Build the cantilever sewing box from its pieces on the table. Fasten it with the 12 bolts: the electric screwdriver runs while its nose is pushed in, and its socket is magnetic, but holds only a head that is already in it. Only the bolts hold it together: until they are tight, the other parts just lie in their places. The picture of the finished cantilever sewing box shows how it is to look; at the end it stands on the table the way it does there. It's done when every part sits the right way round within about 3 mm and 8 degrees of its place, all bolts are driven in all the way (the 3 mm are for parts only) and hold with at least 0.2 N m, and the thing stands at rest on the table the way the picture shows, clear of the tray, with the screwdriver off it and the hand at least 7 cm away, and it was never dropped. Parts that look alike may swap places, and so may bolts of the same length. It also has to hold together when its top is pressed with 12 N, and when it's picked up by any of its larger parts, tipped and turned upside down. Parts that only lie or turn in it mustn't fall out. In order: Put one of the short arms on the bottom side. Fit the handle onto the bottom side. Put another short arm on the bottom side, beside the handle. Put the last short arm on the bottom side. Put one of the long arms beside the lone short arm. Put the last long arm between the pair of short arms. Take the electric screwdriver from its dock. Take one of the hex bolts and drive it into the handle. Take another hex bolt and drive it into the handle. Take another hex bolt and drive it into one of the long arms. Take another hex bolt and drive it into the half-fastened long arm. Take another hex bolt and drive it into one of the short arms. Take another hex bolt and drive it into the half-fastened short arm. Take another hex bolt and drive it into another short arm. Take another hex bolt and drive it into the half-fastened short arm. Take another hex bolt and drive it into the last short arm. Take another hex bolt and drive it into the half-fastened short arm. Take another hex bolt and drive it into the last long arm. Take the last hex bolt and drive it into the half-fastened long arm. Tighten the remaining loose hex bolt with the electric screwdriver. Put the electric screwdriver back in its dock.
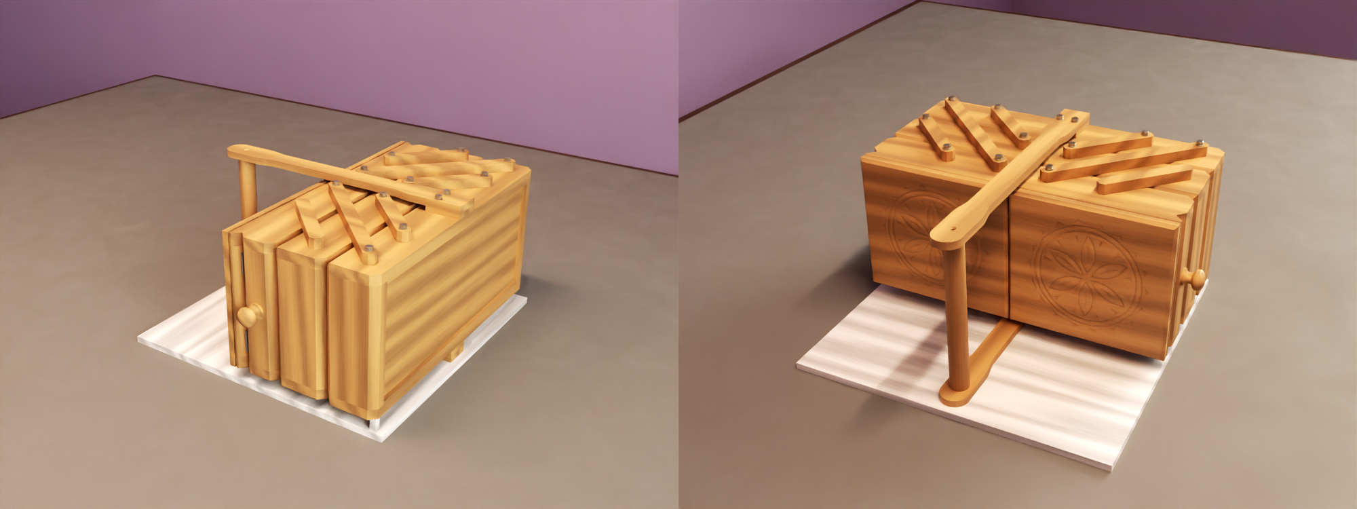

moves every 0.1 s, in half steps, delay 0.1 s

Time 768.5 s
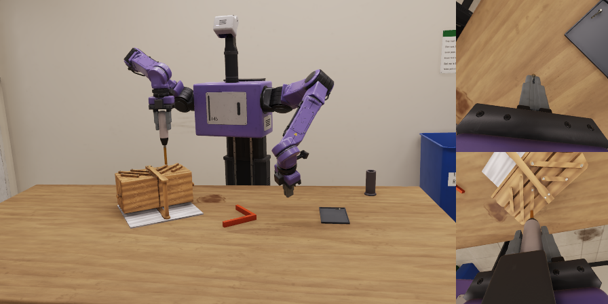C513 R431572670500600500401500515035e394502745 L548629620511584553549541423002e583532647

L387464532543448476500
L387464532543448476500e416532479
L386464533543448476500
L386462533543448476500
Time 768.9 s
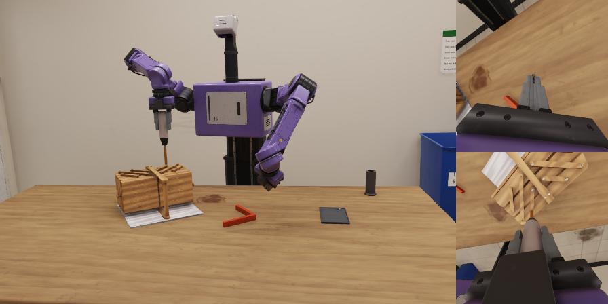C513 R431572670500600500401500515035e394502744 L528622626502567575576547456002e563536641

L386462533543450476500
L385460531541448475500
L385462523541448475500
L386462517541448475500
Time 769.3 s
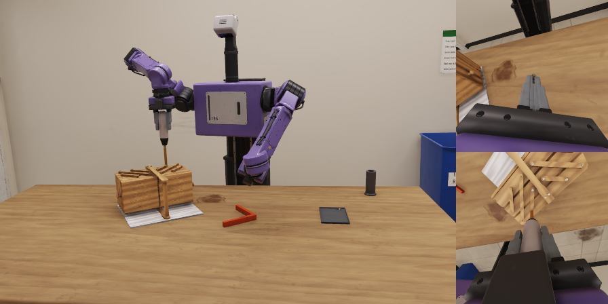C513 R431572670500600500401500515035e394502744 L512617630490551585589543485002e556540640

R500508500 L385462510543448476500
L384462507543446476500
L383460505543446476500
L383460502541446475500
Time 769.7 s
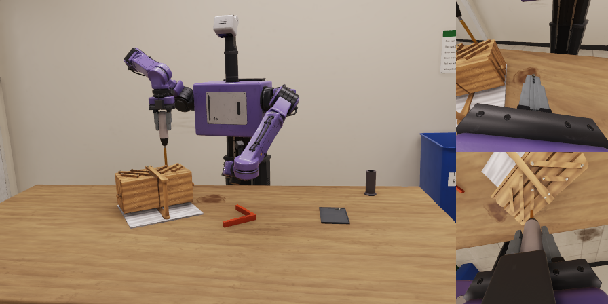C513 R431573670500600500401500515035e394502744 L493610632470533589594529520002e550545640

L383462502541448475500
L390464501538450477500
L410472498531458481500
L436480497524468486500
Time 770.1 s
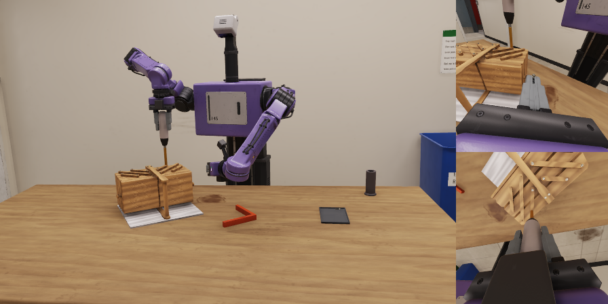C513 R431573670500600500401500515035e394502744 L475604633450519584586509549002e547547641

L462488495
hold
R500508500
L498500499
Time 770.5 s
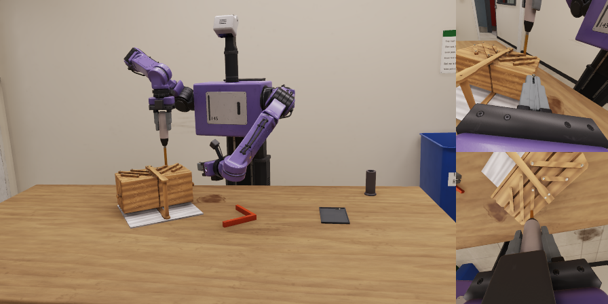C513 R431573670500600500401500514035e394502744 L469602633442515580581500559002e546546641

R500508500500500500500
hold
hold
hold
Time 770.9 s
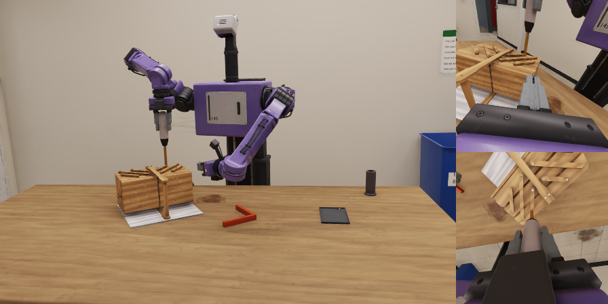C513 R432573670500600500401500514035e394502744 L469602633442515580581500559002e546546641

hold
hold
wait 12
R499500502
R499488502
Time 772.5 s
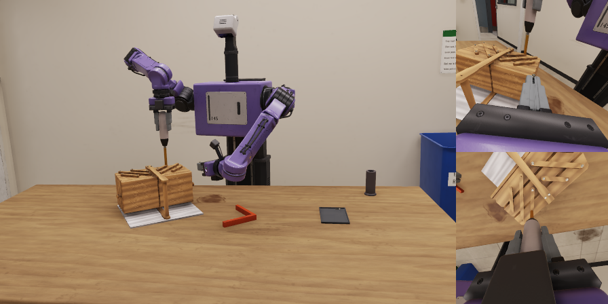C513 R432573670500600500401500514035e394502744 L469602633442515580581501559002e546546641

R497478494
R492476482e503500490
R483470456
R472470426
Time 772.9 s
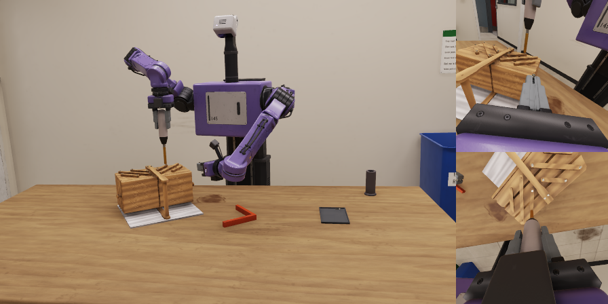C513 R430570668500600500401500514035e395501743 L469602633442516580581500559002e546546641

R468476412
R470484417
R479492443
R490494469
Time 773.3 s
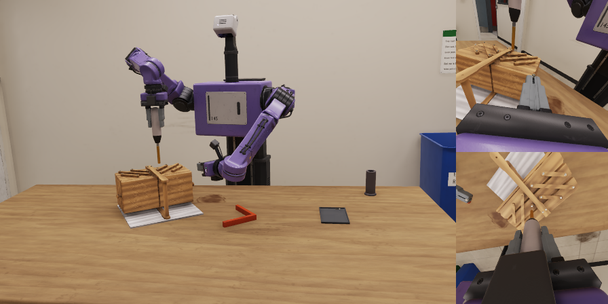C513 R426567656500600501401500514035e398502736 L469603632442515580581500559002e546546641

Re499508490
hold
hold
hold
